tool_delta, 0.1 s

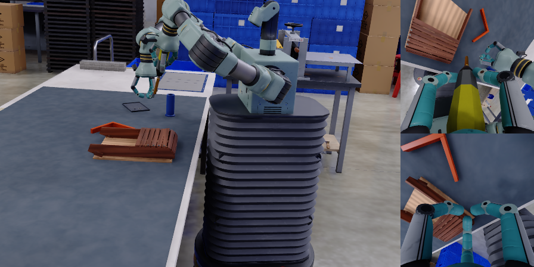R -201 500 1854, -1 100 -7, 98 2 21, 15, tips 0 -16 132, 13 8 133, -13 8 132. L -131 334 1691, -23 90 36, -80 -39 46, 27, tips 0 20 144, 10 -20 143, -22 1 143. Base. Camera 652, 2 33 94, 100 -5 0

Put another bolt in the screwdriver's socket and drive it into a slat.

R574504496499502555501t500500500i500500500m500500500 L447546506506485498485t500482491i480523483m528506486 B500500500
